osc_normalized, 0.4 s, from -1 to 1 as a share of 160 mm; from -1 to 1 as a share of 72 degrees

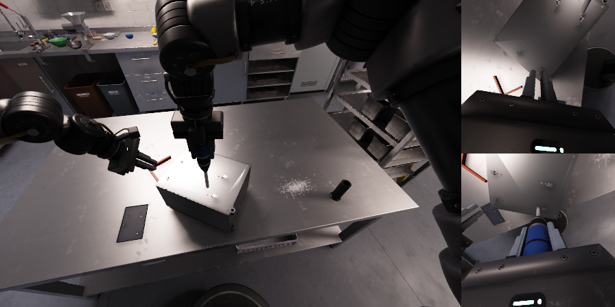R 451 73 1154, 1 2 -100, 1 -100 -2, 37. L 501 259 1046, 25 -46 -85, -97 -8 -24, 12. Base. Camera 130 2 1497, 68 0 -73, -1 -100 0

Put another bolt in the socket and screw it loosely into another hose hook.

[-0.028, 0.037, -0.049, -0.015, 0.003, -0.001, 0.99, -0.091, 0.466, -0.279, 0.169, 0.034, -0.118, 0.73, 0.000, 0.000, 0.000]
